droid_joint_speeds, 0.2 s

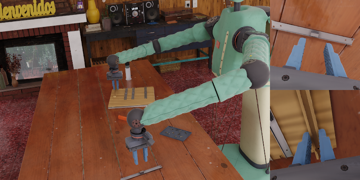R joints 59 48 -63 96 70 -95 -36, 812 -318 810, 0 -1 -100, 98 -22 0, 15. L joints 100 63 -118 80 -82 71 117, 825 622 838, 0 0 -100, 98 20 0, 34. Torso joints 630. Camera 1000 1741 1659, -14 -91 -39, -98 19 -8

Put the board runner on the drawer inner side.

[0.01, -0.08, -0.02, -0.13, -0.04, 0.03, -0.05, 0.92, 0.00, 0.00, 0.00, 0.00, 0.00, 0.00, 0.00, 0.69, 0.000]
